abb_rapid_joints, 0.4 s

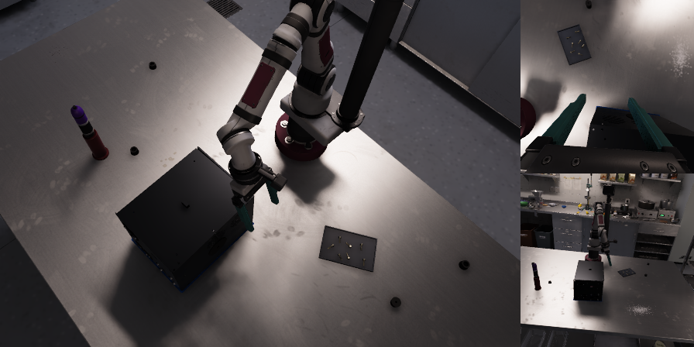R joints -13 15 111 7 63 65, 331 162 202, -4 33 -94, 99 13 1, 79. Camera 618 413 1078, -35 -33 -88, -73 68 4
MoveAbsJ [-13.5,14.7,111.4,7.3,62.9,64.7], vmax, fine, tool0;
g_MoveTo 79.4;

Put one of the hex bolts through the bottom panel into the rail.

MoveAbsJ [-26.6,14.4,120.3,15.2,52.2,67.3], vmax, fine, tool0;
